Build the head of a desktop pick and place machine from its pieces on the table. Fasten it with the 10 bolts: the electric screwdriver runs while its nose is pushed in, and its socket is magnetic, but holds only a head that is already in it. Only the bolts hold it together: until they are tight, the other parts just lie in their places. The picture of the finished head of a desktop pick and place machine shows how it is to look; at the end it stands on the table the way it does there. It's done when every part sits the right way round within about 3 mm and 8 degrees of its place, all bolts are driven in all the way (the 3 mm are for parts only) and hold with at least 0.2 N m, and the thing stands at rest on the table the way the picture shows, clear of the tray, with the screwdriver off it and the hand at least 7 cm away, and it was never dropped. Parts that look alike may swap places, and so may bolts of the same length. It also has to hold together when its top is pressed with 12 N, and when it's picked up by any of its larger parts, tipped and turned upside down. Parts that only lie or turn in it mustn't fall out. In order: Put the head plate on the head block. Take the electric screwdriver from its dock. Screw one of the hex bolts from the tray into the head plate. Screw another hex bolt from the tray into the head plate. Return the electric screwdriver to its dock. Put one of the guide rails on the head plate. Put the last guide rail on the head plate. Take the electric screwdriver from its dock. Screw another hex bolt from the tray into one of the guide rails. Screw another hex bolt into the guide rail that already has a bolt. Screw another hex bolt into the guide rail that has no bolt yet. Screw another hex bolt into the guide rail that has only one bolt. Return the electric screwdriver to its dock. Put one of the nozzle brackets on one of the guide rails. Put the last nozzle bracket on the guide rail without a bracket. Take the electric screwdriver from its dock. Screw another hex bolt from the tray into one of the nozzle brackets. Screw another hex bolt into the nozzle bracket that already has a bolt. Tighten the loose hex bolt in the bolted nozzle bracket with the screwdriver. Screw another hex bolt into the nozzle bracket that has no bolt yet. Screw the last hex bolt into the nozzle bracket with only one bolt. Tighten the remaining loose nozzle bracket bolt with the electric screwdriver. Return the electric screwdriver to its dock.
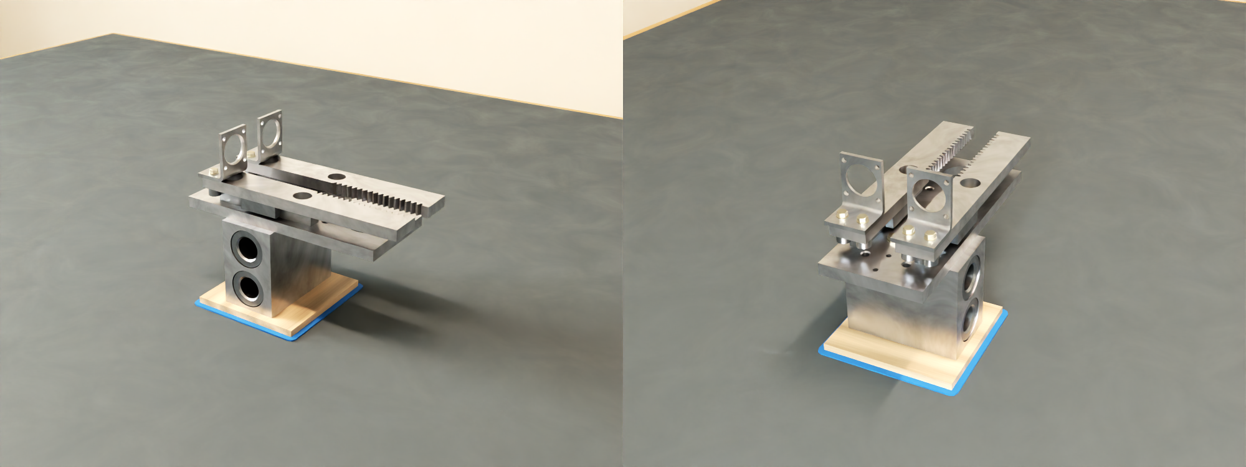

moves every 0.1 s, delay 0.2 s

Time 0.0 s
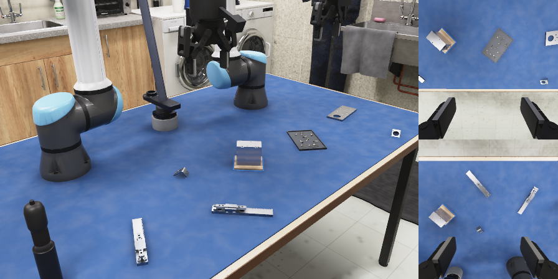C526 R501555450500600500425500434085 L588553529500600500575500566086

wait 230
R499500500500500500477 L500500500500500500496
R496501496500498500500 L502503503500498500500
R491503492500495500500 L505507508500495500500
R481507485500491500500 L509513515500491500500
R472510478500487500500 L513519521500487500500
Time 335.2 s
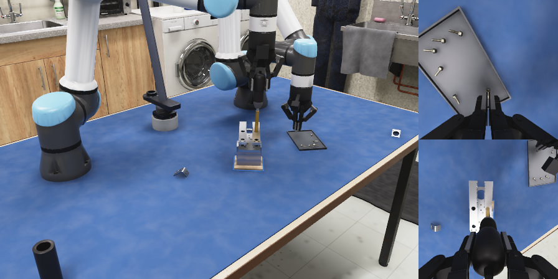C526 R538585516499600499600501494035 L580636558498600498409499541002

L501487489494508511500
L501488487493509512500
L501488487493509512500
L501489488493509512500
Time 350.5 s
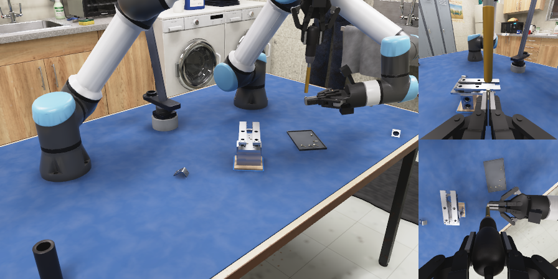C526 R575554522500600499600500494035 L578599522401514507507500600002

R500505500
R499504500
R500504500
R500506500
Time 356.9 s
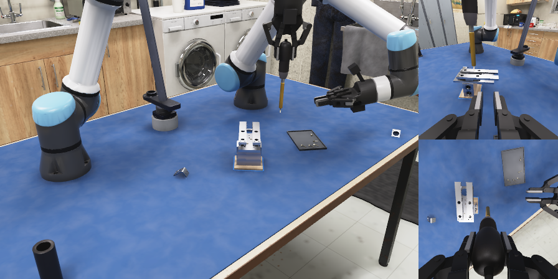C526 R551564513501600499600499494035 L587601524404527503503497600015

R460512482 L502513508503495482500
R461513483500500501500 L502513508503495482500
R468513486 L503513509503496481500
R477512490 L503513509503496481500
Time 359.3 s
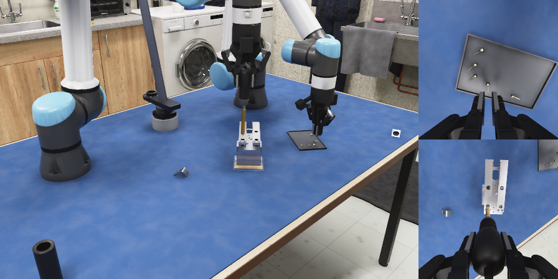C526 R526578502500600500600500494035 L594636543500600500462500592010

hold
L500500500
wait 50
R501499500 L499503500
R502499500500500501500 L499507499500499500500
R501501500 L499510499500498500500
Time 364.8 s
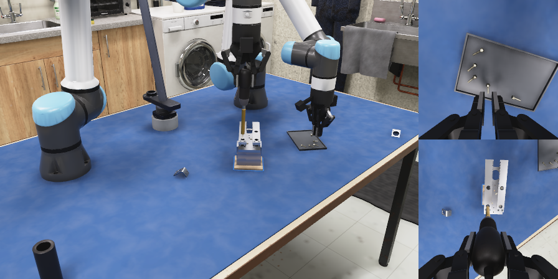C526 R526577502500600500600500494035 L594636543500600500462500592010

R500504500 L499510500500498500500
R500507500 L499508500
R500507500 L500505500
R500506500
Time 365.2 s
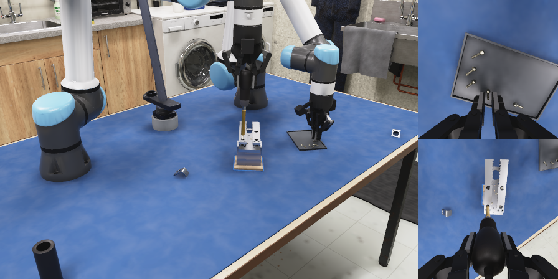C526 R526579502499600500600501494035 L593640543500600501460499591010

R500505500 L500501500
R500504500
R500502500
hold
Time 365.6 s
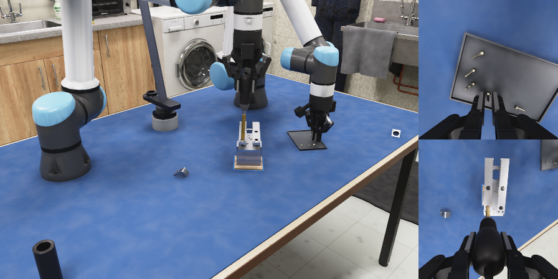C526 R526582502499600500600501494035 L593641543500600500460499591010

hold
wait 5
R500500500
R500502500
R500504500
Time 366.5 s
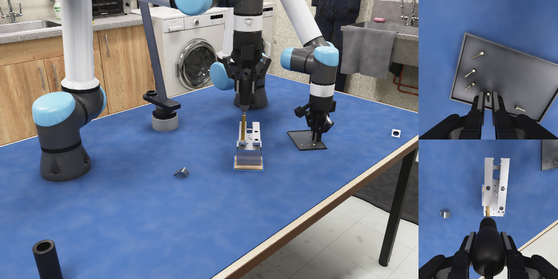C526 R526582502499600500600501494035 L593641543500600500460500591010

R500505500
R500504500
R500503500
R500503500
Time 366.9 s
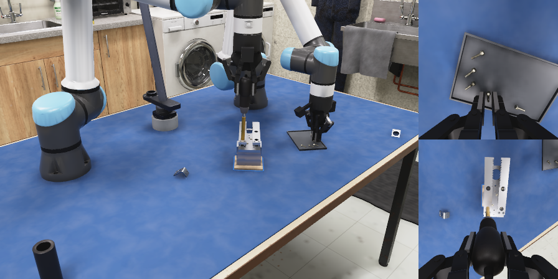C526 R526584502499600500600501494035 L593641543500600500460500591010

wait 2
R500503500
R500504500
R499505500
L500500500500500500503
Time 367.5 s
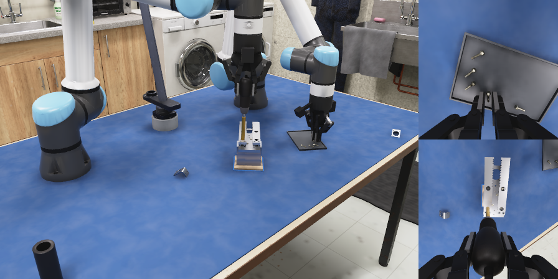C526 R527584502499600500600501494035 L593641543500600500460500591010

L500500500500500500503
R500504500 L500500500500500500494
hold
hold
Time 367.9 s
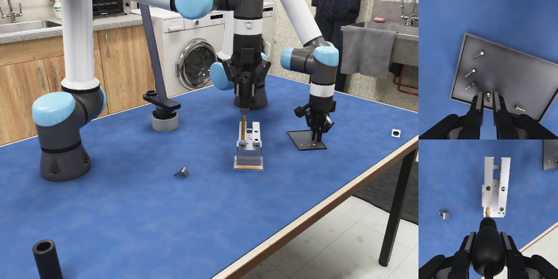C526 R526584502499600500600501494035 L593641543500600500460500591013

R500505500
hold
hold
hold
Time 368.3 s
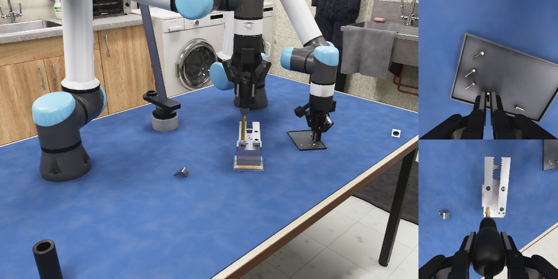C526 R527585502499600500600501494035 L593641543500600500460500591006

L499501500
R499505500 L497501499
L495501498
L495501498
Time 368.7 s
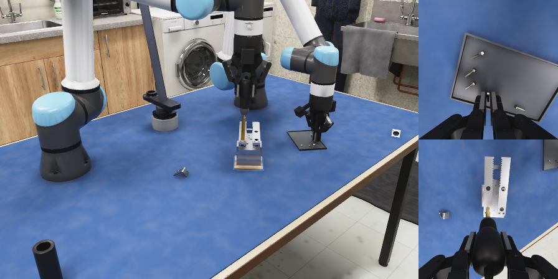C526 R527585502499600500600501494035 L593641543500600500460500591006

L496501498
R500505500 L498501499500500500504
hold
hold
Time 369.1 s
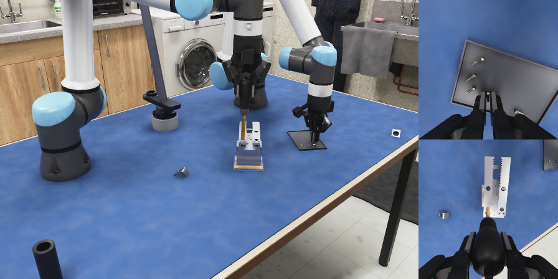C526 R526585502499600500600501494035 L591641542500600500460500592007

L501500501
L503500501
R500505500 L504500501
L505501502
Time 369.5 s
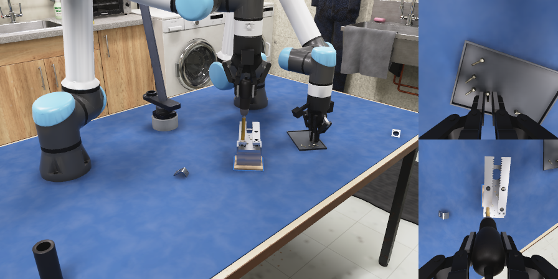C526 R526585502499600500600501494035 L592641542500600500460500592010

L504502502
L501503501
hold
R499505500
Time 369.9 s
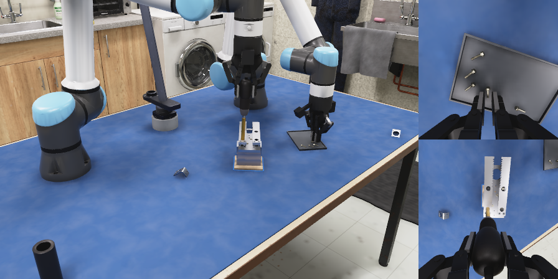C526 R527585502499600500600501494035 L593642543500600500460500591010

hold
hold
hold
hold
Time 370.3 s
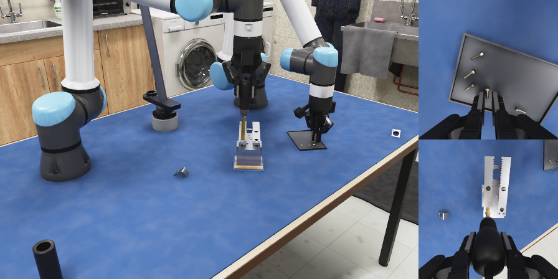C526 R526586502499600500600501494035 L593642543500600500460500592010

R500504500
L500501500500500500497
R500505500
hold
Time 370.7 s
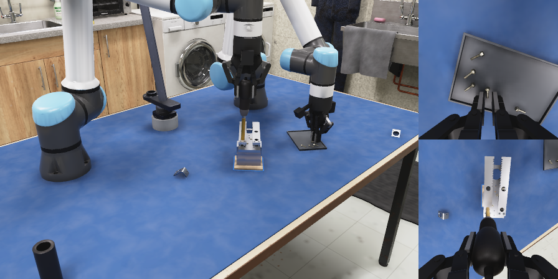C526 R526586502499600500600501494035 L593642543500600500460500592010

L500501500500500500497
hold
hold
hold
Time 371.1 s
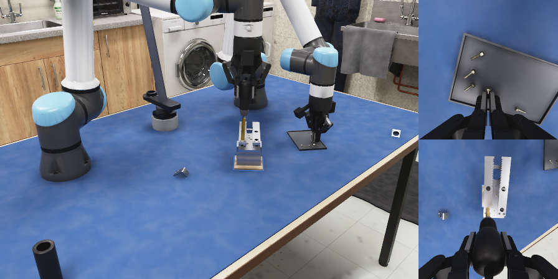C526 R526586502499600500600501494035 L593642543500600500460500592002

R500505500
hold
hold
hold
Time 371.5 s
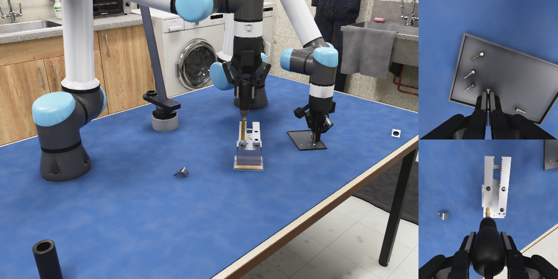C526 R526586502499600500600501494035 L593642543500600500460500591002

hold
hold
hold
hold
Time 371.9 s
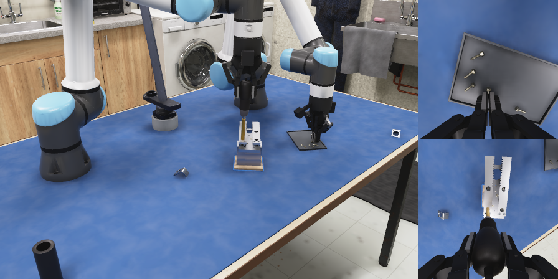C526 R526586502499600500600501494035 L593642543500600500460500591002

hold
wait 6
L500498500
L500495500
L500490499500500501500
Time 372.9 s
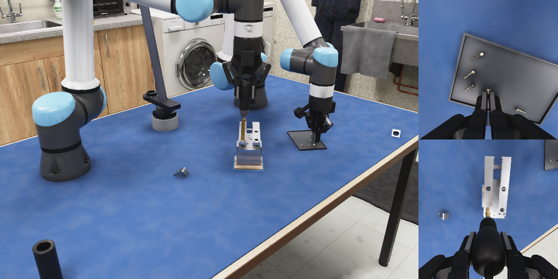C526 R526586502499600500600501494035 L593642543500600500460500591002

L500485499
L499482498499501504500
L498482496499502508500
L497484493498503512500
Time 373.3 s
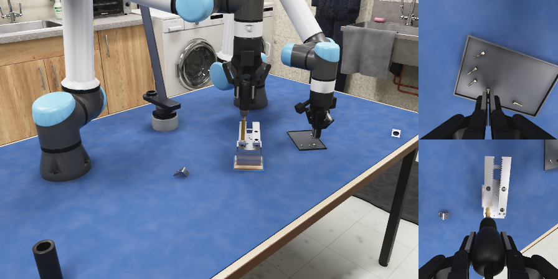C526 R526586502499600500600501494035 L593636543497600500460499592002

L496485492498504515500
L495486492497505517500
L495486491497505517500
L495486491497504517500
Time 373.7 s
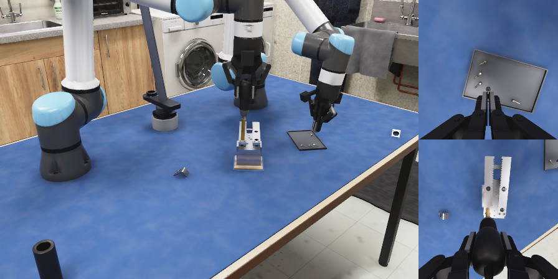C526 R526586502499600500600501494035 L591629539477597497467495594002

L496486491497505518500
L496486491497505518500
L496486491497504518500
L496485491497505518500
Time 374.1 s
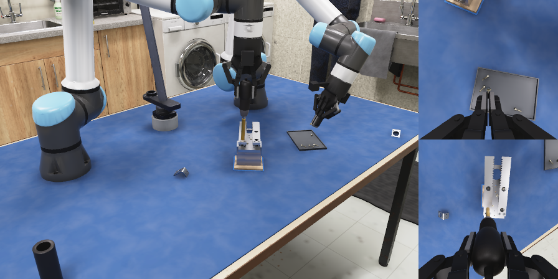C526 R526586502499600500600501494035 L589623535453588495475492596002

L496486491497505518500
L496486491497505518500
L496486492497505518500
L496486491497505518500
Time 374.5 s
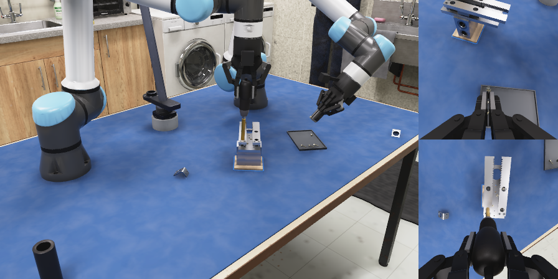C526 R526586502499600500600501494035 L587616532432573496484491598002

L496486491498505518500
L496486491498505518500
L496485491497505518500
L496485491497505519500
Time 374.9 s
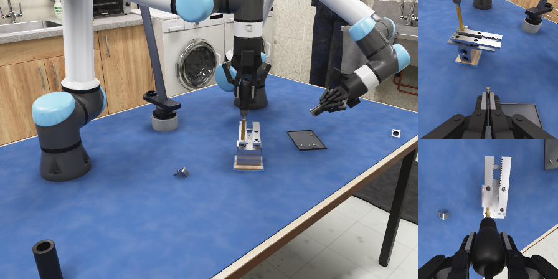C526 R526586502499600500600501494035 L586609528416554499494492600002

L496486492497505519500
L496486492497504518500
L495486492497504517500
L494490493498504515500
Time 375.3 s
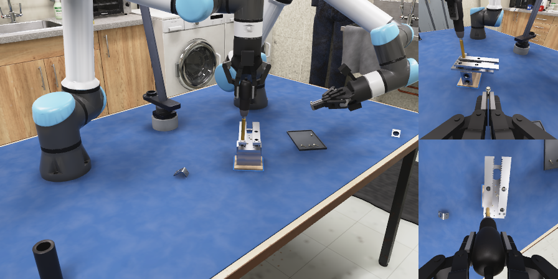C526 R526586502499600500600501494035 L584603524405531503502497600002

L493494495499503511500
L491497498499502507500
L489500500
L491502500
